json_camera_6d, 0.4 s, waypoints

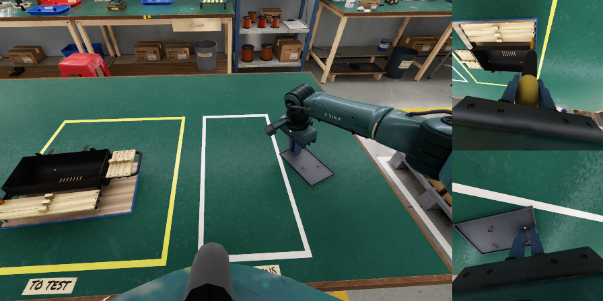R 226 -2 717, 18 62 76, -48 -62 62, 12. L -555 4 427, 5 33 94, -99 -9 9, 35. Base. Camera 523, 0 -71 -71
{"right": {"position": [0.226, -0.002, 0.717], "rotation": [-0.856, 0.481, -0.189, -0.484, -0.619, 0.619], "gripper": 0.012}, "left": {"position": [-0.555, 0.004, 0.427], "rotation": [-0.108, 0.940, -0.322, -0.993, -0.085, 0.085], "gripper": 0.035}, "base": [0.000, 0.000, 0.000]}

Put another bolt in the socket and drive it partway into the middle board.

{"right": {"position": [0.225, -0.003, 0.717], "rotation": [-0.856, 0.481, -0.189, -0.484, -0.618, 0.619], "gripper": 0.000}, "left": {"position": [-0.555, 0.007, 0.430], "rotation": [-0.109, 0.939, -0.325, -0.993, -0.085, 0.088], "gripper": 0.000}, "base": [0.000, 0.000, 0.000]}
